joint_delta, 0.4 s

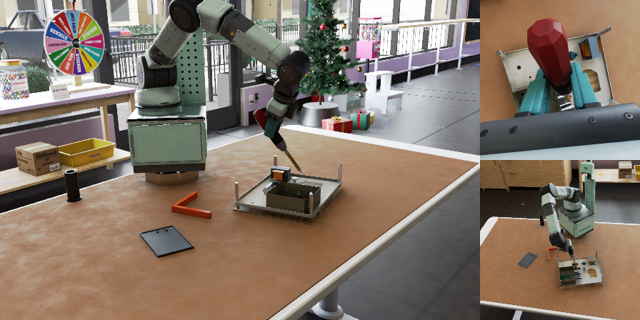R joints -24 53 37 83 -12 80 1, 286 331 235, -49 -20 -85, -78 54 32, 31. Camera 1654 178 572, -95 4 -30, 5 100 -2

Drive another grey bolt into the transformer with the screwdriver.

R384532481444586581689469
